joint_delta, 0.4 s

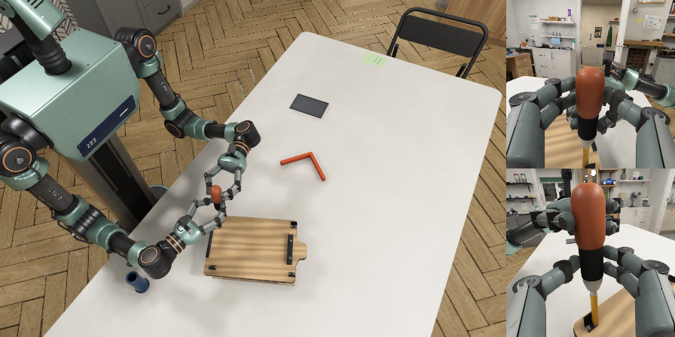R joints 8 1 100 86 -80 17, 500 -11 207, 19 98 -3, 98 -19 1, 22, tips 0 -19 144, 12 21 146, -12 21 146. L joints 11 -1 102 87 -82 24, 499 3 255, 15 -99 3, -99 -15 0, 27, tips 0 21 145, 12 -23 146, -12 -23 146. Torso joints 671. Base. Camera 869 -334 1088, -32 46 -83, 86 51 -5

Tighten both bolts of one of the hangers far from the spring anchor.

R498500489501501489485t500530484i500473488m500474489 L499500488501500489485t500469485i500529487m500528488 B500500500
